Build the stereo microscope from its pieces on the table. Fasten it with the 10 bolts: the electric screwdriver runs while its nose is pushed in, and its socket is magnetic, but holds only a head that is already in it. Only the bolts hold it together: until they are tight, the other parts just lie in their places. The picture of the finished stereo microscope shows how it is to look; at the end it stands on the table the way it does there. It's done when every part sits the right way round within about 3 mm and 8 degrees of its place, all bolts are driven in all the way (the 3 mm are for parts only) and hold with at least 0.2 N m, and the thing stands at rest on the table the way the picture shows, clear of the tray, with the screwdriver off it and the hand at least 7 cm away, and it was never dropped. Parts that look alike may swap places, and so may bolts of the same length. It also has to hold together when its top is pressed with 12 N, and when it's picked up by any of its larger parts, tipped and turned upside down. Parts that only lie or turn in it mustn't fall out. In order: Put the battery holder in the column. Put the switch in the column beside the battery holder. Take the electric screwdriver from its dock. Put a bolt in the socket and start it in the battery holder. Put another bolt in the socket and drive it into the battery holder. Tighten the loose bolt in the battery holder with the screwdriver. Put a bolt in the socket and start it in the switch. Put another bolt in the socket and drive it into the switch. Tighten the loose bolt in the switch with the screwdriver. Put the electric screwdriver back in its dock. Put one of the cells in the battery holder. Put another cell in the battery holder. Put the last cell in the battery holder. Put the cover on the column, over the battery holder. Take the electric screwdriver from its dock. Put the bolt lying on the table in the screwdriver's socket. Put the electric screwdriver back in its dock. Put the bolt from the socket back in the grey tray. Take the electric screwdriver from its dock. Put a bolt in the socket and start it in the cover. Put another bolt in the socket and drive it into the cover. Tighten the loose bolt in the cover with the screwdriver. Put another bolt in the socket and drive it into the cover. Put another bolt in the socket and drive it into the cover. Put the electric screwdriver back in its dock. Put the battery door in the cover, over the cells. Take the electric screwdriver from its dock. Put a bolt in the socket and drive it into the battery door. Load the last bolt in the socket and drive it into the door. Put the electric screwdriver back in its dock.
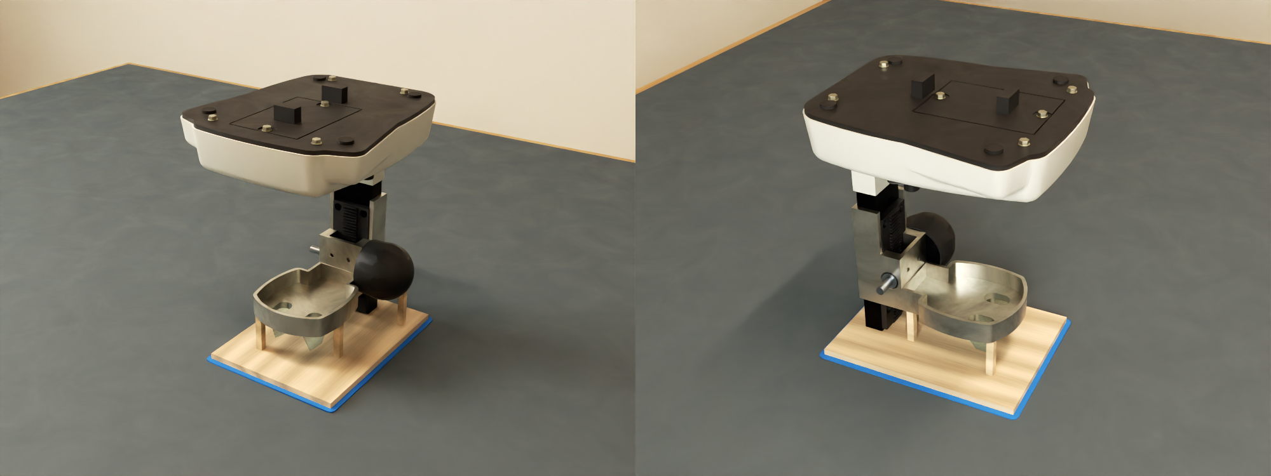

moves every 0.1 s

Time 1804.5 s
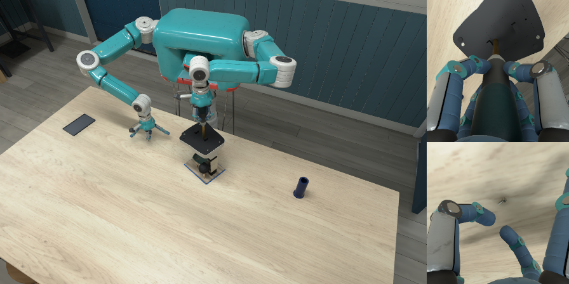C547 R415759503500600500494500600012t500487611i592500612m500512611r406500610e359671532 L486685458502600502420500560022t500517622i520500622m500482622r484500622e557641466

Lt502478487i468502478m507532477r527502482
Lt502478487i468502479m507532478r527502482
Lt502478487i468502479m507532478r527502482
Lt502478487i468502479m507532478r527502482
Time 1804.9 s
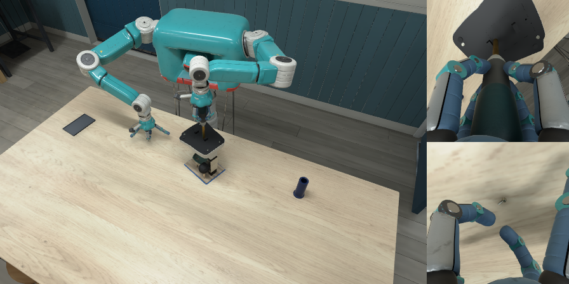C547 R415759503500600500494500600012t500487611i592500612m500512611r406500610e359671532 L486685458502600502420500560022t500517622i520500622m500482622r484500622e557641466

Lt502478487i468502478m507532477r527502482
Lt502478487i468502478m507532477r527502482
Lt502478487i468502479m507532478r527502482
Lt502478487i468502479m507532478r527502482
